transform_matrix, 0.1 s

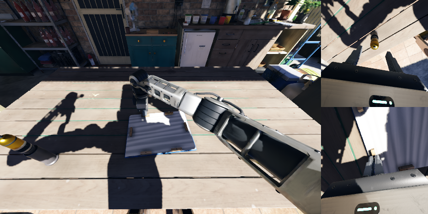R 487 91 41, 0 0 -100, -100 -10 0, 5. L 257 460 241, 0 0 -100, -69 -72 0, 68. Base. Head 1 47. Camera 119 1 482, 68 1 -73, 2 -100 0
right matrix: 0.096 -0.995 0.005 0.487 -0.995 -0.096 -0.001 0.091 0.001 -0.005 -1.000 0.041; gripper: 0.005
left matrix: 0.725 -0.689 -0.005 0.257 -0.689 -0.725 0.001 0.460 -0.004 0.003 -1.000 0.241; gripper: 0.068
base: 0.000 0.000 0.000
head: 0.016 0.821

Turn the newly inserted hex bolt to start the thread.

right matrix: 0.097 -0.995 0.005 0.487 -0.995 -0.097 -0.001 0.091 0.001 -0.005 -1.000 0.040; gripper: 0.020
left matrix: 0.725 -0.689 -0.005 0.257 -0.689 -0.725 0.000 0.460 -0.004 0.003 -1.000 0.241
head: 0.016 0.819
